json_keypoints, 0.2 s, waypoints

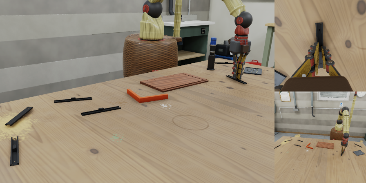R 553 339 28, 0 0 -100, 12 -99 0, 7. Base. Camera 1807 -414 389, -93 17 -32, 18 98 2
{"arm": {"points": [553.3, 338.3, 147.7, 551.7, 352.4, 27.8, 555.1, 325.4, 27.6]}, "base": [0.0, 0.0, 0.000]}

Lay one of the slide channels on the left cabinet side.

{"arm": {"points": [554.0, 337.4, 165.8, 552.5, 350.1, 45.9, 555.5, 325.6, 45.8]}}
